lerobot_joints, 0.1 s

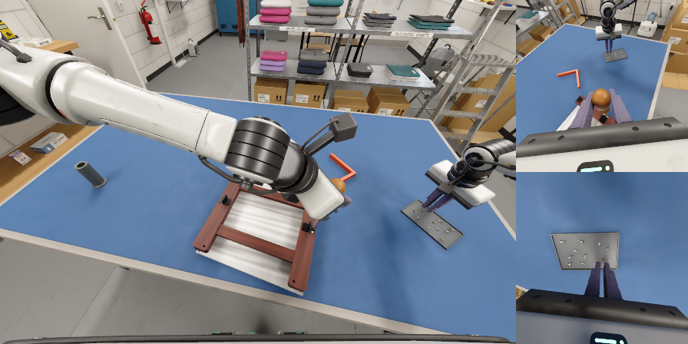R joints 90 69 -117 77 -98 62 -95, 465 -572 28, 7 -21 -97, 95 31 0, 8. L joints 103 13 -101 118 -119 44 -125, 372 -169 240, 27 -65 -71, -92 -38 0, 35. Torso joints 357. Base. Camera 148 -1 564, 66 0 -75, -1 -100 0
{"right_j1.pos": 89.5, "right_j2.pos": 69.5, "right_j3.pos": -116.7, "right_j4.pos": 76.8, "right_j5.pos": -98.0, "right_j6.pos": 61.5, "right_j7.pos": -95.3, "right_grip.pos": 6, "left_j1.pos": 103.4, "left_j2.pos": 12.5, "left_j3.pos": -101.2, "left_j4.pos": 117.9, "left_j5.pos": -118.5, "left_j6.pos": 43.8, "left_j7.pos": -125.2, "left_grip.pos": 27, "t1.pos": 357.2, "forward.pos": 0.0, "left.pos": 0.0, "turn_left.pos": 0.0}

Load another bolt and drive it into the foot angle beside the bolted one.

{"right_j1.pos": 89.5, "right_j2.pos": 69.5, "right_j3.pos": -116.7, "right_j4.pos": 76.8, "right_j5.pos": -98.1, "right_j6.pos": 61.5, "right_j7.pos": -95.3, "right_grip.pos": 7, "left_j1.pos": 103.4, "left_j2.pos": 12.6, "left_j3.pos": -101.1, "left_j4.pos": 117.9, "left_j5.pos": -118.5, "left_j6.pos": 43.8, "left_j7.pos": -125.1, "left_grip.pos": 0, "t1.pos": 357.3, "forward.pos": 0.0, "left.pos": 0.0, "turn_left.pos": 0.0}
